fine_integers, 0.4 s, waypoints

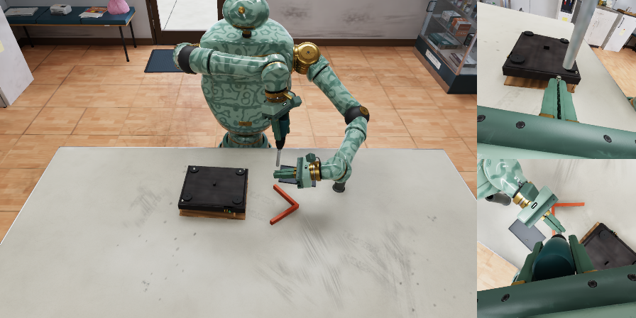R 535 123 315, 15 19 -97, 77 -64 0, 37. L 536 122 127, -15 -95 -28, -99 15 0, 2. Base. Camera 1397 14 991, -73 -3 -68, -3 100 0
53509,12301,31468,-27319,-12843,-3301,3727,53593,12158,12675,12889,-15004,9601,157,0,0,0

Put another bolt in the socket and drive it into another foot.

54260,14048,30793,-27261,-12908,-3422,2740,53915,14682,12716,12036,-13964,10225,0,-3,-6,2
